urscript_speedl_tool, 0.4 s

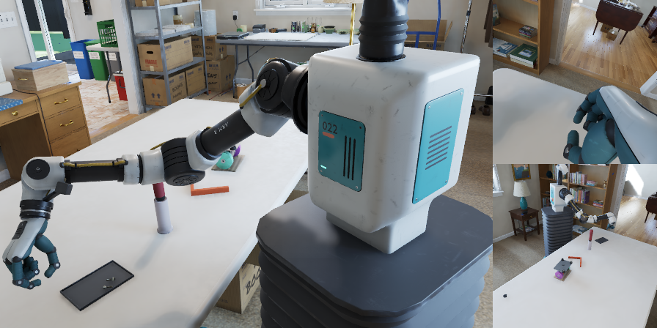R -449 572 657, 32 93 -19, -46 -2 -89, 4, tips 17 33 106, 18 60 108, 6 43 74, -10 40 66, -22 39 60. Base. Camera 682, -2 43 90, 100 4 0

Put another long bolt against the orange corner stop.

speedl(in_tool([-0.001, 0.000, 0.000, 0.00, 0.00, 0.00]), a=5)
rq_move(245)
set_thumb([0.000, 0.000, 0.000])
set_index([0.000, 0.000, 0.000])
set_middle([0.000, 0.000, 0.000])
set_ring([0.000, 0.000, 0.000])
set_little([0.000, 0.000, 0.000])
set_base([-0.090, -0.051, -0.004])
